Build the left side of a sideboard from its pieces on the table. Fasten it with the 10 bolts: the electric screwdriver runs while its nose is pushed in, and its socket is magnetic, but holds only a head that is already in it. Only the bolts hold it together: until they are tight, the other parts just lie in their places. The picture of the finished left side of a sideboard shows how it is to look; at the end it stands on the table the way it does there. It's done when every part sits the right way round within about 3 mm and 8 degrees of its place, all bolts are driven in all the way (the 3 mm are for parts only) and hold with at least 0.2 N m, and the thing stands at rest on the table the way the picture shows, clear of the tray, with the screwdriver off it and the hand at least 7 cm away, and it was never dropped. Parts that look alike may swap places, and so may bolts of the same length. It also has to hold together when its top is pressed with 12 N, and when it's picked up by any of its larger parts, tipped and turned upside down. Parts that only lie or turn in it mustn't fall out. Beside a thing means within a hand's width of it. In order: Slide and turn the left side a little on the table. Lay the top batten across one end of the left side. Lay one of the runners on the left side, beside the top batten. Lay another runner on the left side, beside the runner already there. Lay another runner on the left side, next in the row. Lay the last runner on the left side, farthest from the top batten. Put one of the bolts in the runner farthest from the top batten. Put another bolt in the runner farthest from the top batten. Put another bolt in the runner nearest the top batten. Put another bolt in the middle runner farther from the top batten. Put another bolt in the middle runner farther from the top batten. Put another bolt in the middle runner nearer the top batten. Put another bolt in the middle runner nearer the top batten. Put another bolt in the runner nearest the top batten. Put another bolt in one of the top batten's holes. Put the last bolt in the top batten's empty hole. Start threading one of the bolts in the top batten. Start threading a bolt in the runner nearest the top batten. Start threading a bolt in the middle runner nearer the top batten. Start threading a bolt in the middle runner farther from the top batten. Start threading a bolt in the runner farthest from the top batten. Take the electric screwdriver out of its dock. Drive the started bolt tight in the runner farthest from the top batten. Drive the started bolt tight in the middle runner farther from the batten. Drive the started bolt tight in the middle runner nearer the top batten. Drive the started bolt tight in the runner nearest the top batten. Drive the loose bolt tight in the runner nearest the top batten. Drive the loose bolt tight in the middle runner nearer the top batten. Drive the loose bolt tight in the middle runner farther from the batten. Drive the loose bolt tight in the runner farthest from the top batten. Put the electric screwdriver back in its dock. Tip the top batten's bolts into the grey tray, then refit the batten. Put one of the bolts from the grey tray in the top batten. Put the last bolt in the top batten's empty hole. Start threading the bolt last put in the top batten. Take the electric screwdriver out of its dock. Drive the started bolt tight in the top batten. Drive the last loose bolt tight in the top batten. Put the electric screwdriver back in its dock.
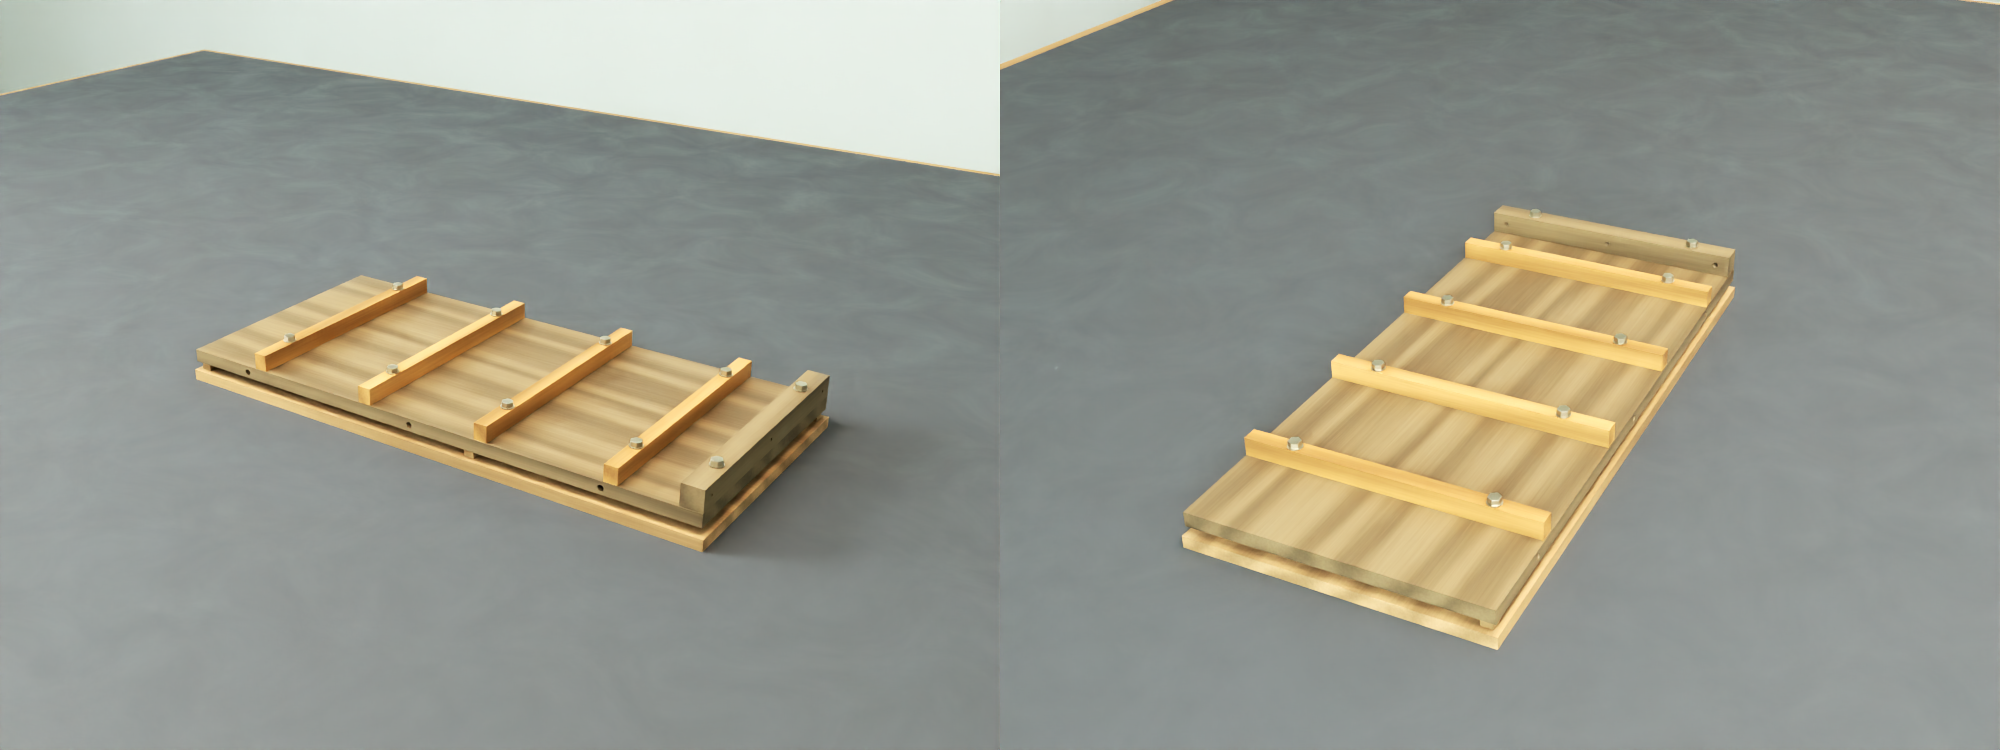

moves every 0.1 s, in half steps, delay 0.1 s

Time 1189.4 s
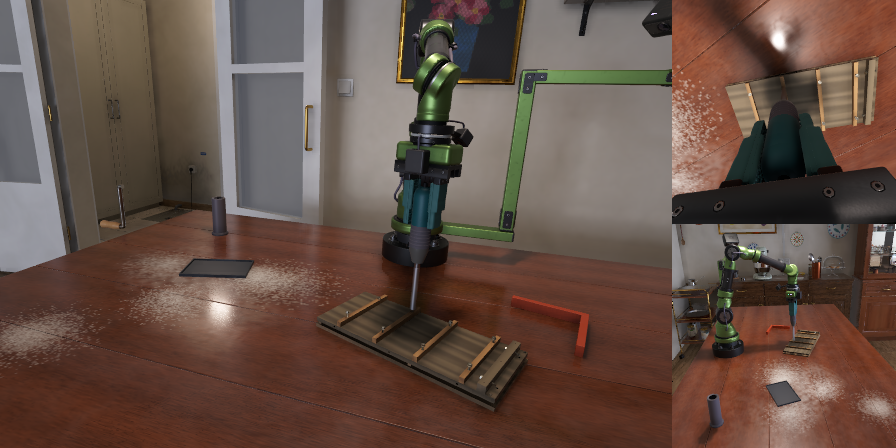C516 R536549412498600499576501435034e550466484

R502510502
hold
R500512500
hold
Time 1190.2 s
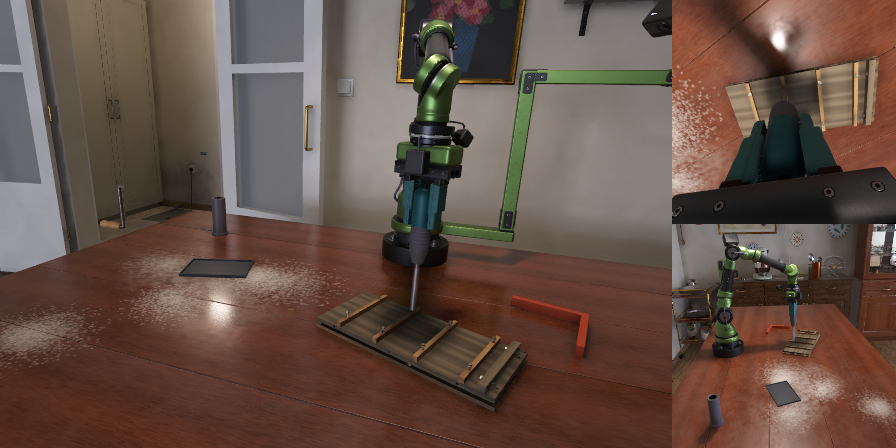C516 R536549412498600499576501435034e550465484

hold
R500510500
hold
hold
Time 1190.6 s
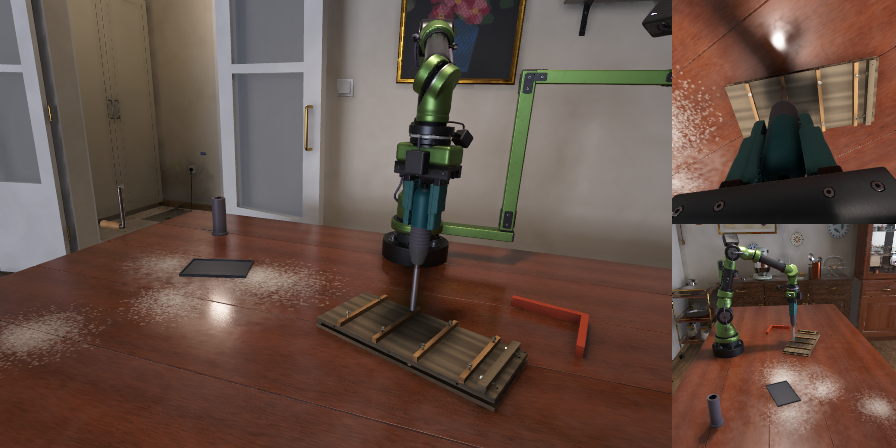C516 R536549412498600499576501435034e550466484

hold
R500510502
R500512502
hold
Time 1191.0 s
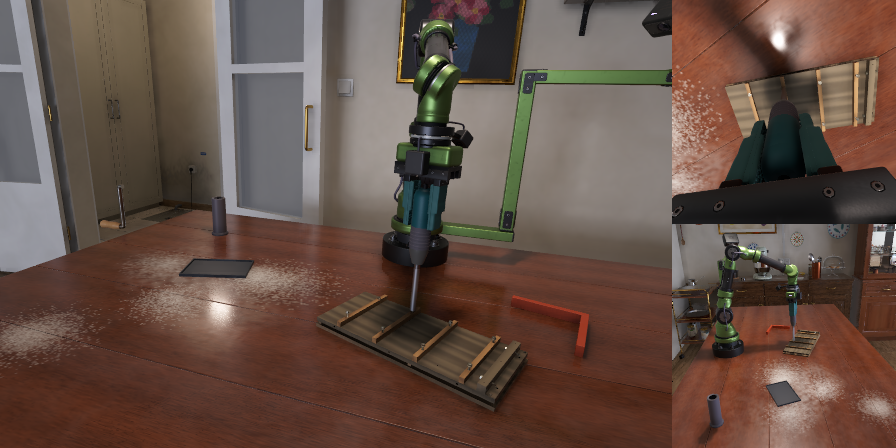C516 R536549412498600499576500435034e550466484

hold
R500510500
hold
hold
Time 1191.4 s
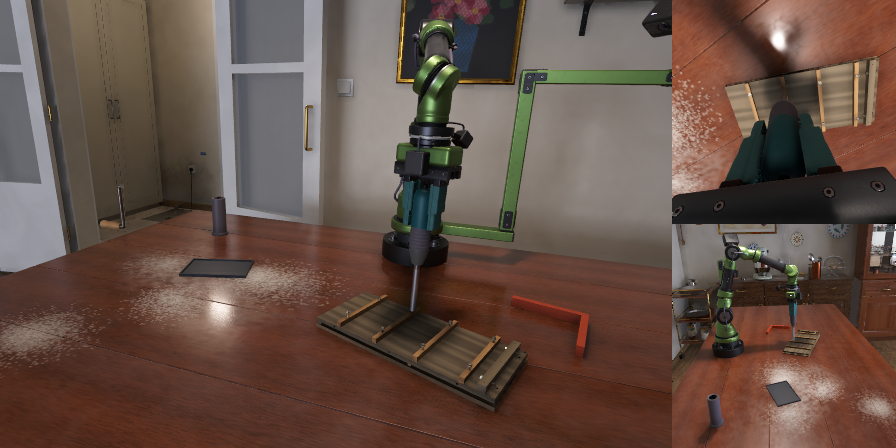C516 R536549412498600499576501435034e550466484

hold
R500510502
hold
hold
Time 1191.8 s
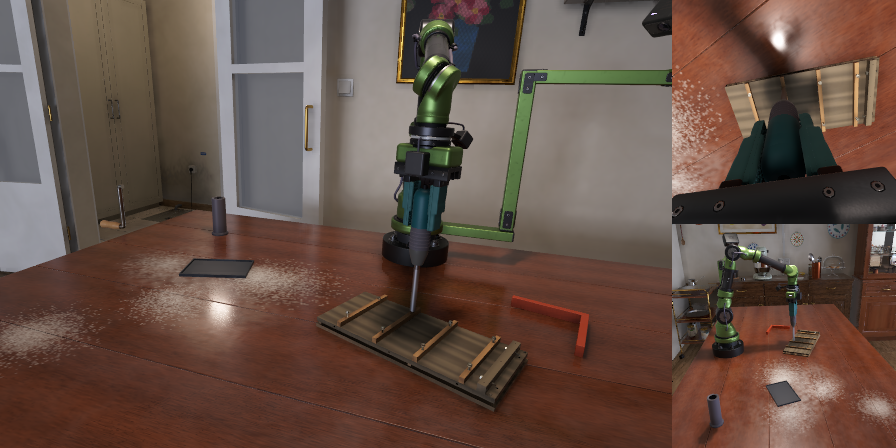C516 R536550412498600499576500435034e550466484

R500510500
hold
hold
hold
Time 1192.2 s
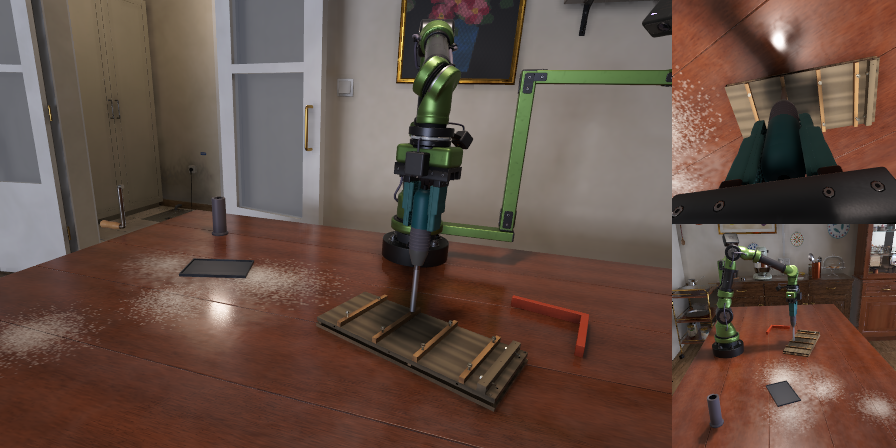C516 R536550412498600499576501435034e550466484

hold
hold
hold
R500510502
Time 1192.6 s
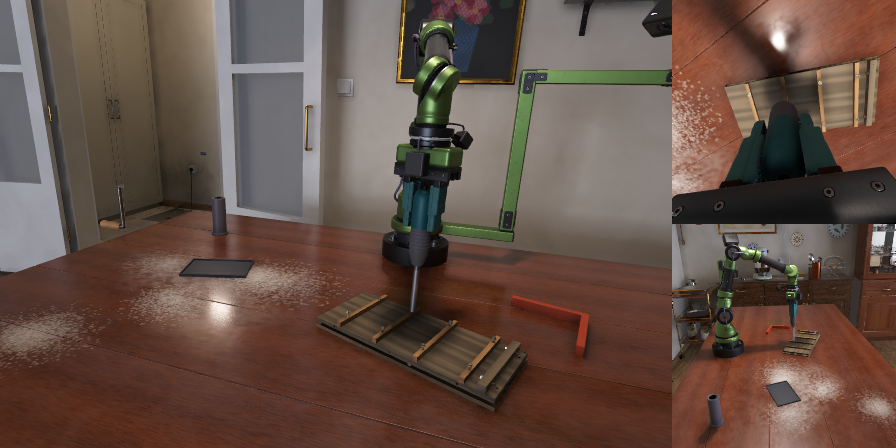C516 R536550412498600499576501435034e550466484

hold
hold
hold
hold
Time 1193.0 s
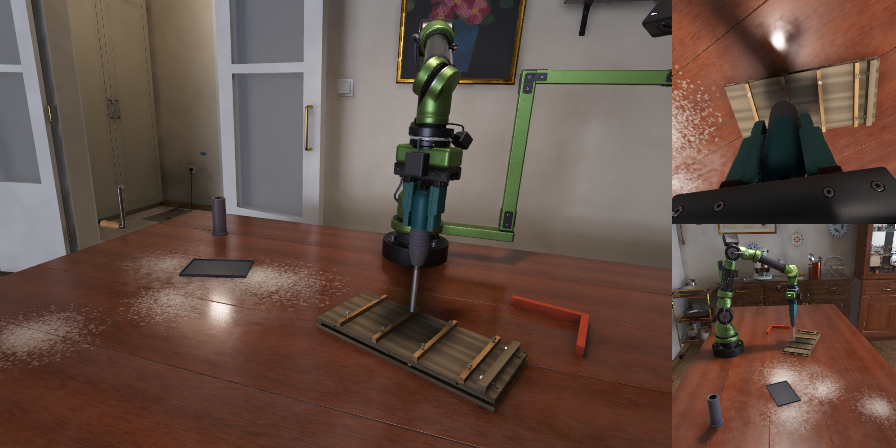C516 R536550412498600499576500435034e550466484

hold
hold
hold
hold
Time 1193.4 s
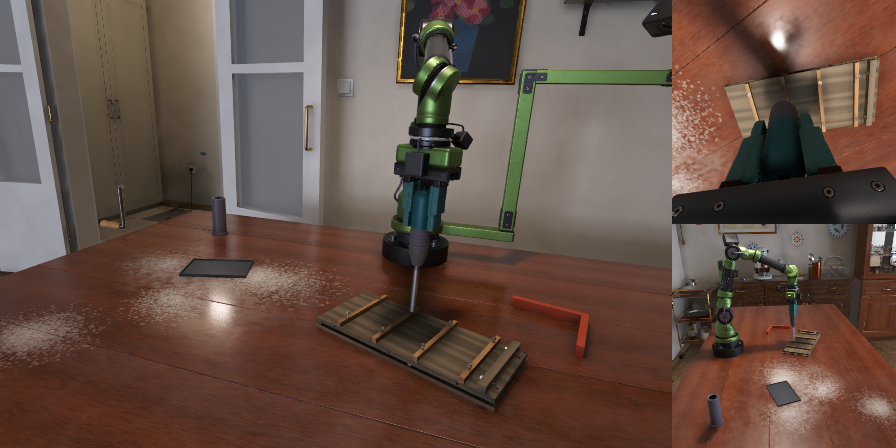C516 R536550412498600499576500435034e550466484

hold
hold
hold
hold
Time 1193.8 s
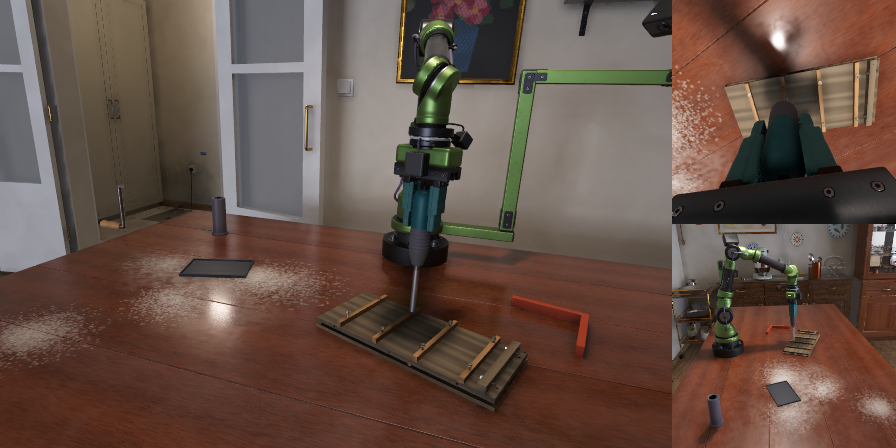C516 R536550412498600499576500435034e550466484

hold
hold
hold
hold
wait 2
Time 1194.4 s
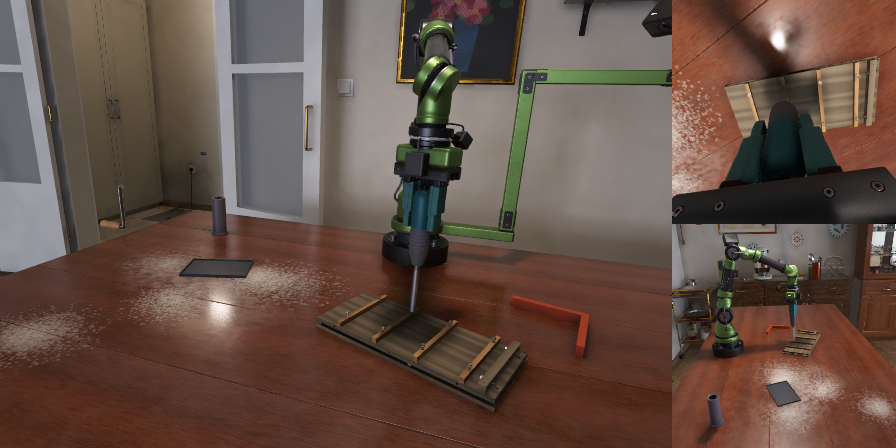C516 R536550412498600499576500435034e550466484

hold
hold
hold
hold
hold
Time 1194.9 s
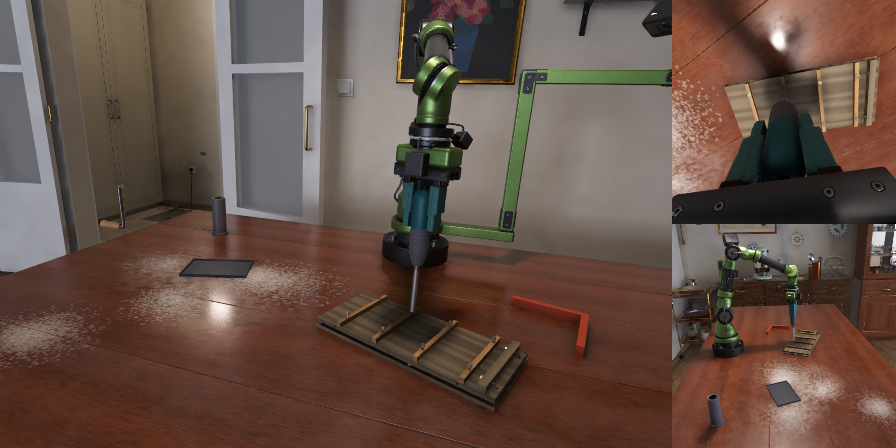C516 R536550412498600499576500435034e550466484

hold
hold
hold
hold
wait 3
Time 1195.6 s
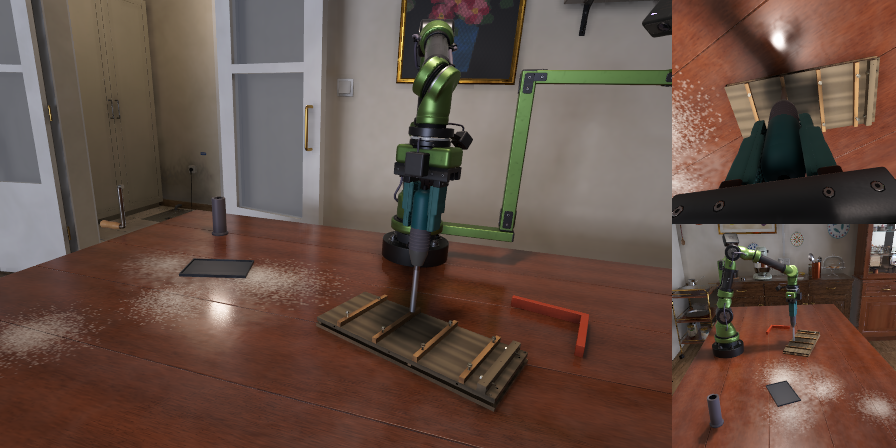C516 R536550412498600499576500435034e550466484

hold
hold
hold
hold
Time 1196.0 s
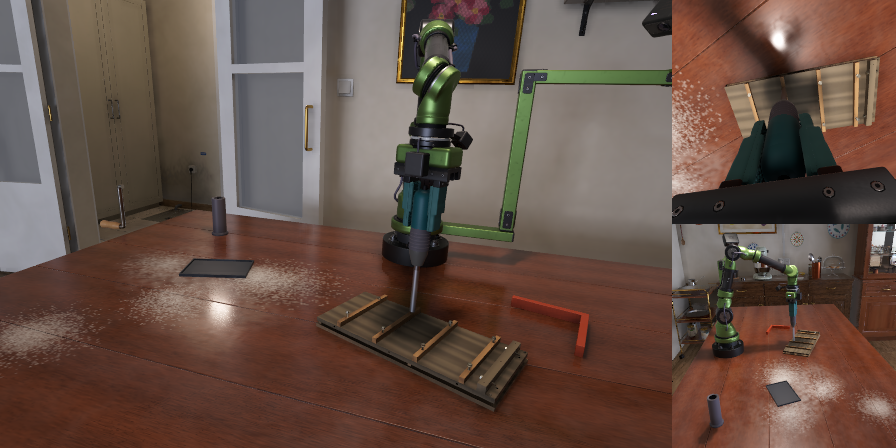C516 R536550412498600499576500435034e550466484

hold
hold
hold
hold
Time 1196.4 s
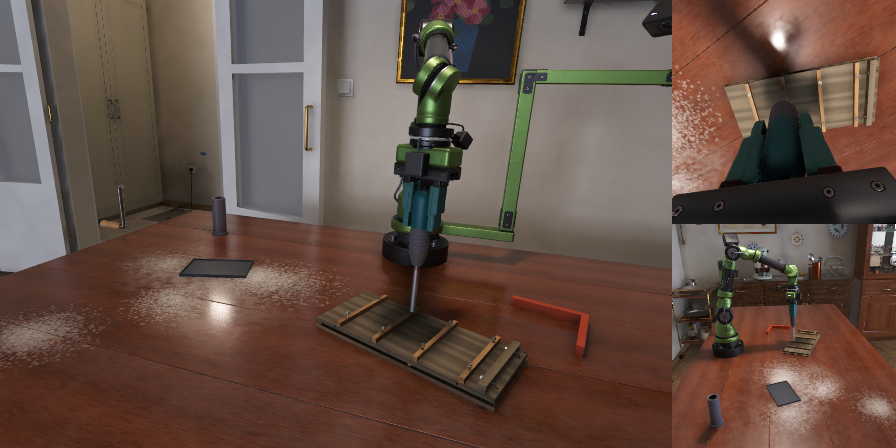C516 R536550412498600499576500435034e550466484

hold
hold
hold
hold
hold
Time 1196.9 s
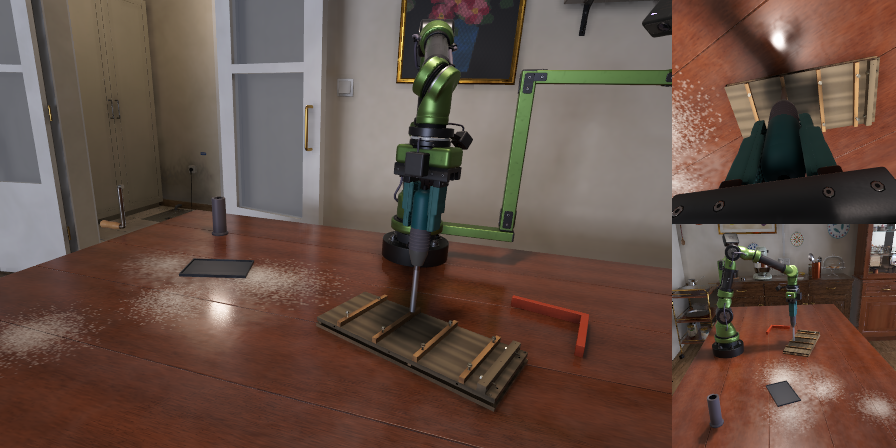C516 R536550412498600499576500435034e550466484

hold
hold
hold
hold
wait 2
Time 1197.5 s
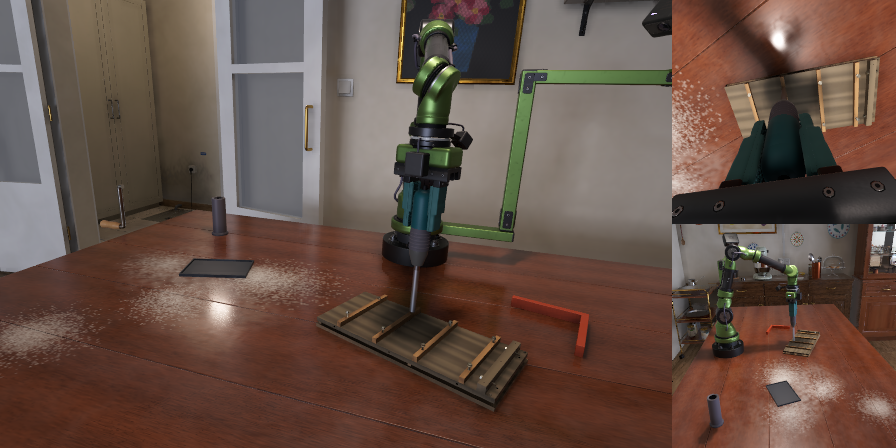C516 R536550412498600499576500435034e550466484

hold
hold
hold
hold
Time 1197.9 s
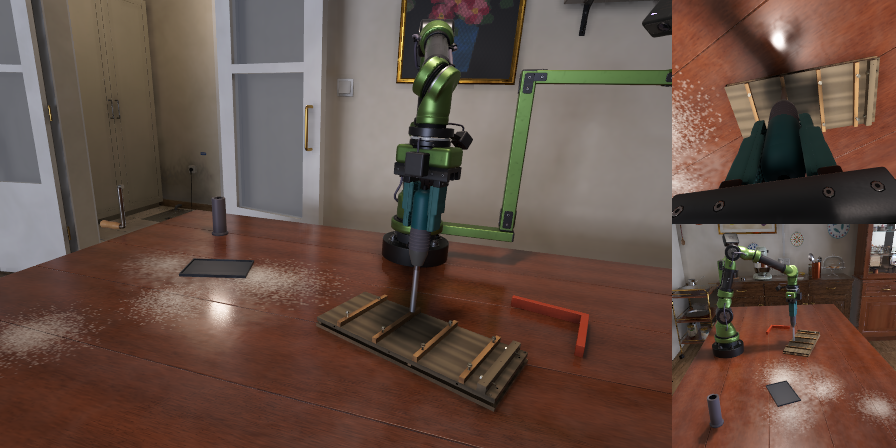C516 R536550412498600499576500435034e550466484

hold
hold
hold
hold
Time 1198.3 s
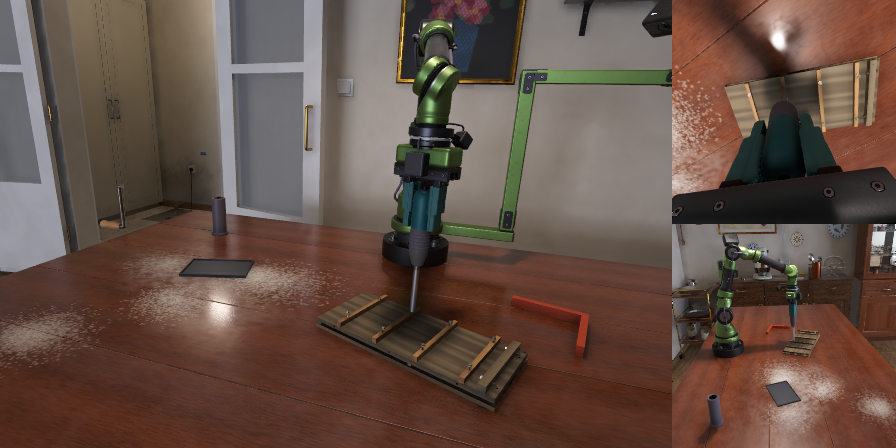C516 R536550412498600499576500435034e550466484

hold
hold
hold
hold
hold
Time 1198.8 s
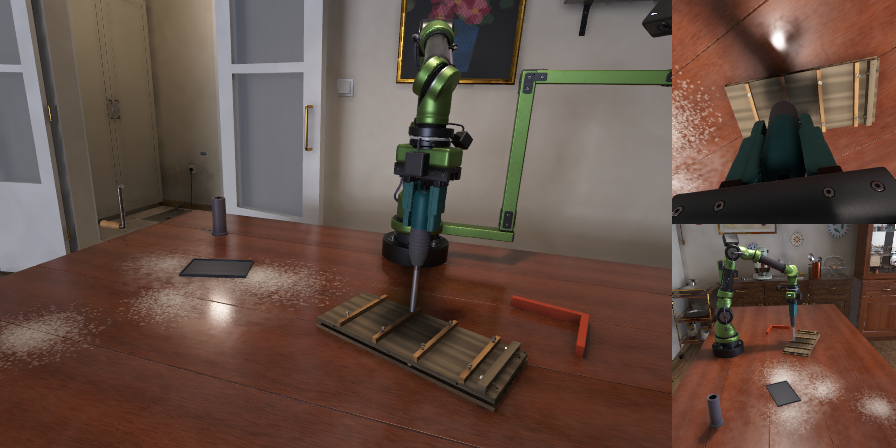C516 R536550412498600499576500435034e550466484

R502510500500500500490
R502510500500500500490
R502510500500500500490
R500510500500500500490
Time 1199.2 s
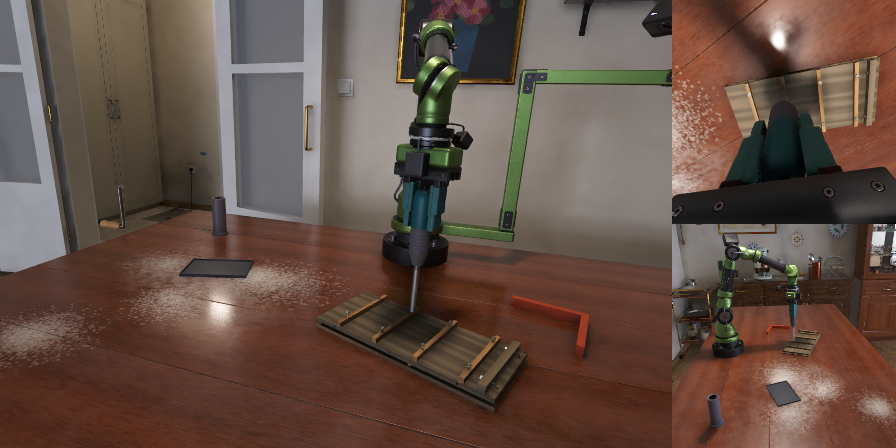C516 R536550412498600499576501435034e550466484

hold
R502506500
R502496498500500502500
R507490493503500505500
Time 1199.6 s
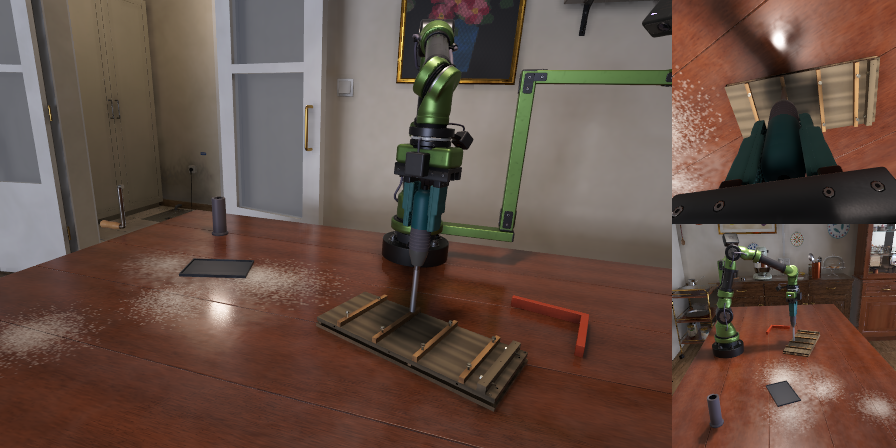C516 R536549412498600499576501435034e550466484

R514498486509500509500
R521500481512500516500e499510467
R526502478511500518500
R524502478512500516500
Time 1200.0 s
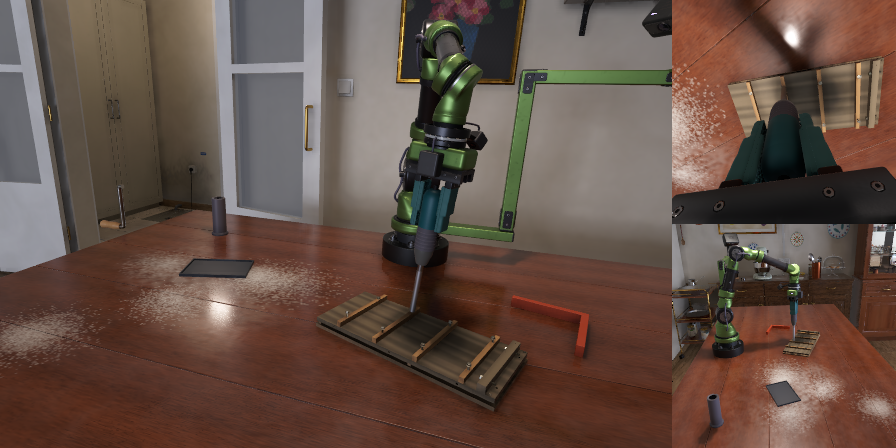C516 R539549409488599507575514436034e551468477

R526504476514500516500
R526504476512500516500
R521504481510500514500
R514502486506500511500
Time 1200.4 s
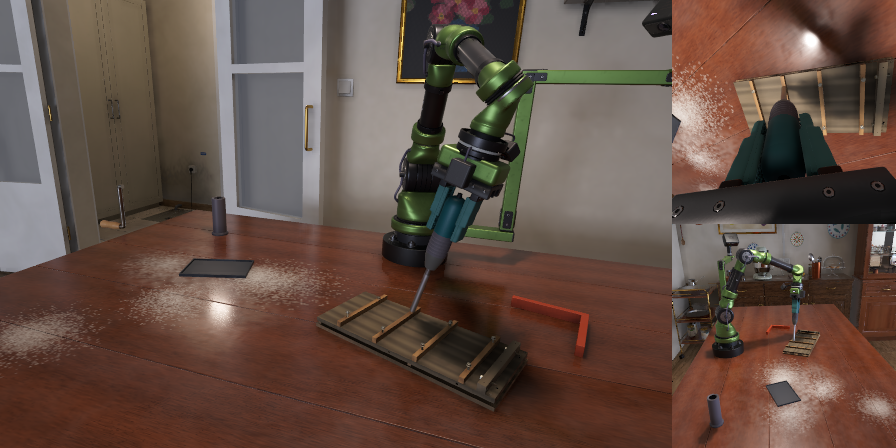C516 R545550404475595518572530438034e554472466

R509500491503500507500
R505496497501498504500
R502490498
R502484498
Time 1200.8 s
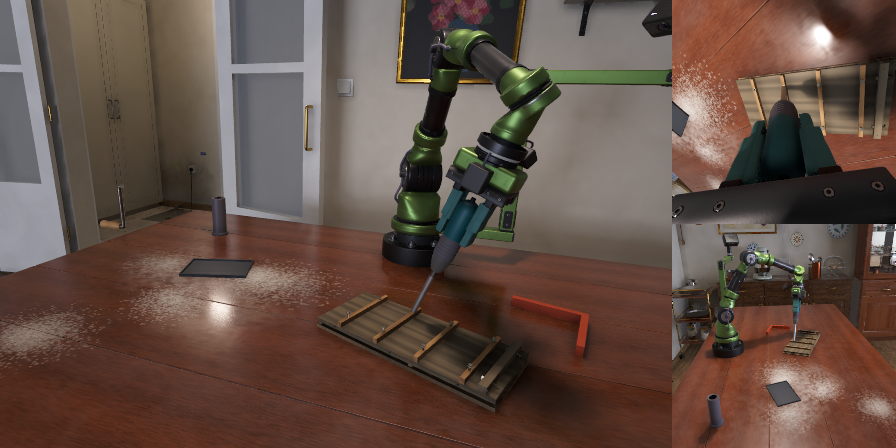C516 R547550402471593520571536439034e555473464

R502482498500502498500
R505482497497500493500
R507478495488500486500
R509476493483500481500
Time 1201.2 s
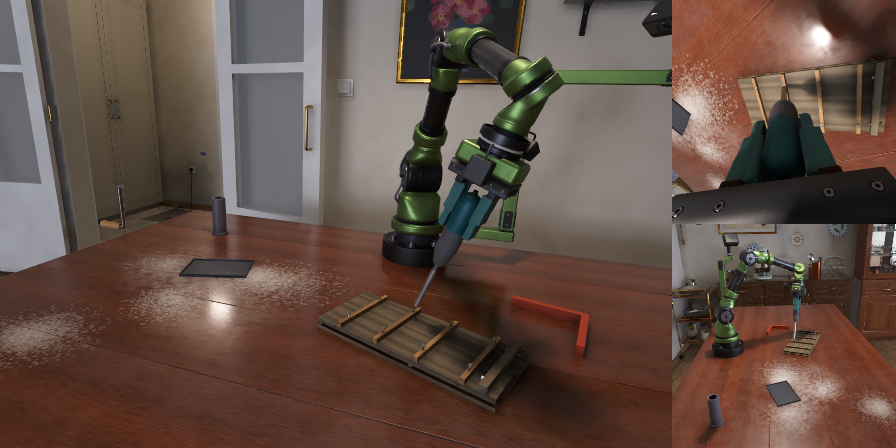C516 R547547402474595518572531438034e554472467

R509480493480500474500
R507488495478498474500
R505494497479500478500
R504500499486500484500
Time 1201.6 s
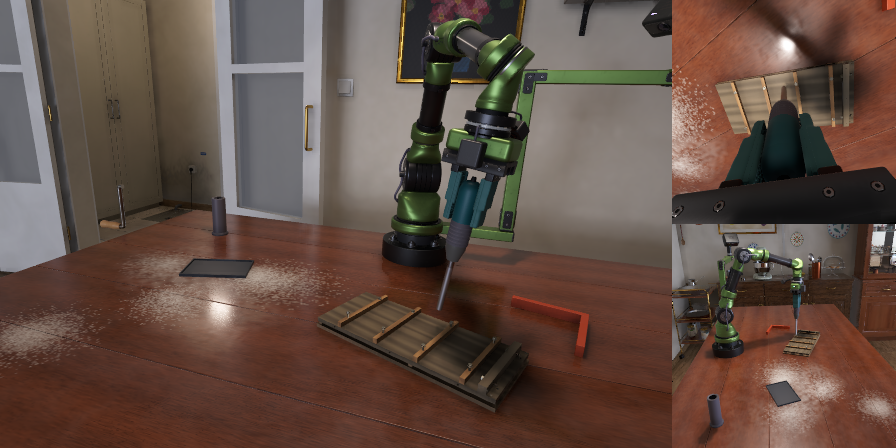C516 R549543400492600502576507436034e552468475

R502504498
R500504500498500498500
R500502500
hold
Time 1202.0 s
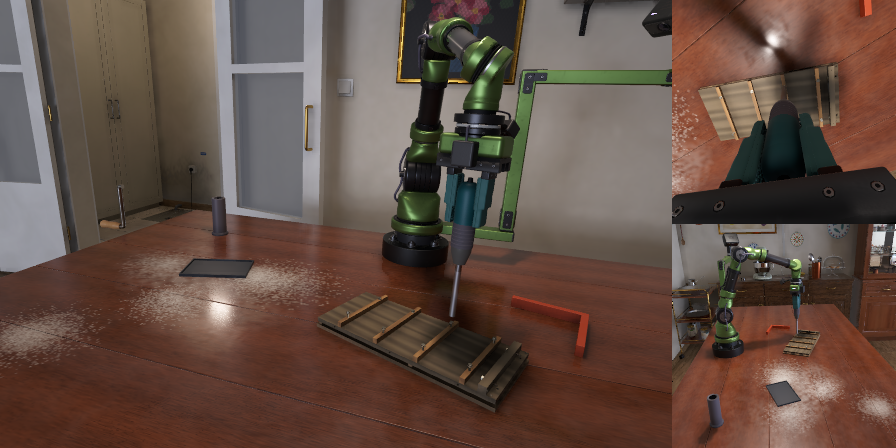C516 R550544400498600498576500435034e551468477

hold
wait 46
R500500500
R500506500
R500510500
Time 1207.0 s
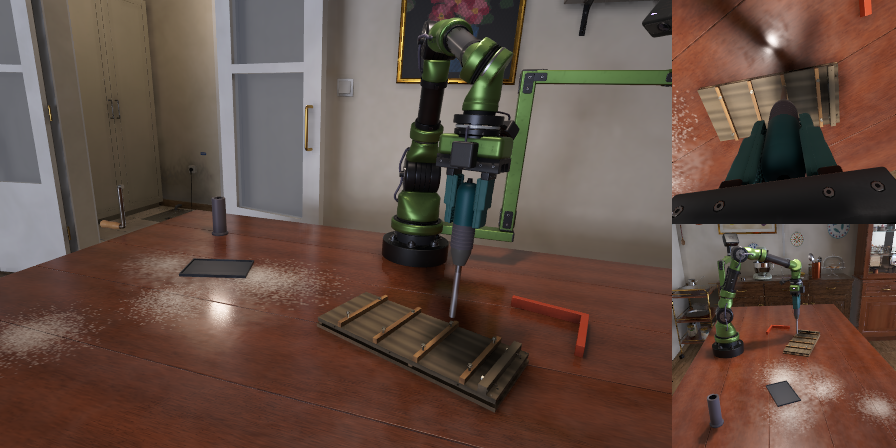C516 R550545400498600498576500435034e551468476

R500508500
R500504500
R500504500
R500504500
